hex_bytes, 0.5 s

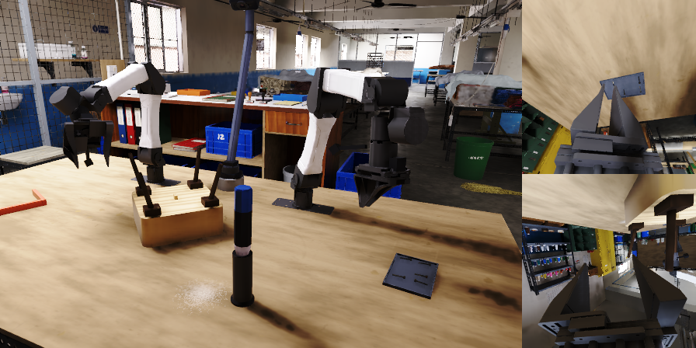R -463 283 965, 51 41 -76, 80 9 59, 74. L 243 308 772, 0 99 -14, 87 7 50, 15. Camera 1220, 0 30 95, 100 -2 0

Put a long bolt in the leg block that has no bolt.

80080080080080080002162EB41AE5768973414CA1
